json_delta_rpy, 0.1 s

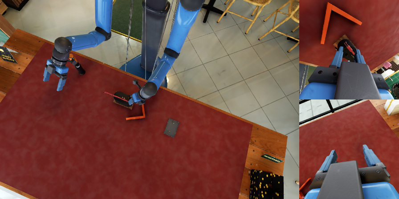R 612 -305 293, 72 -15 -67, -20 -98 0, 84. L 488 102 114, 21 -37 -91, 65 -64 41, 38. Base. Camera 771 249 1154, -31 -5 -95, -37 92 7

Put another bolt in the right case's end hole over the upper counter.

{"left": {"position": {"x": 3.3, "y": 6.2, "z": -2.6}, "rotation": {"roll": -2.6, "pitch": 1.4, "yaw": 2.6}}}
